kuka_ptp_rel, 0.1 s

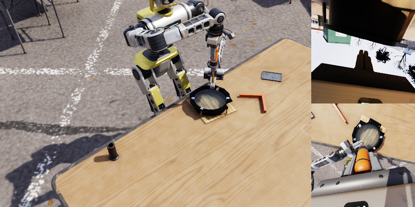R joints 112 11 -88 83 -70 99 48, 421 10 316, 0 0 -100, 44 -90 0, 36. L joints 8 39 -46 118 -165 10 17, 415 18 102, 64 -76 -11, 76 65 -1, 2. Torso joints 370. Base. Camera 1278 -940 1188, -61 40 -68, 61 79 -8

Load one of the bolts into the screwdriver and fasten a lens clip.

R: PTP_REL {A1 -0.31, A2 0.17, A3 -0.19, A4 0.40, A5 -0.25, A6 -0.35, A7 0.11}
R: GRIP(26.3)
L: GRIP(0.0)
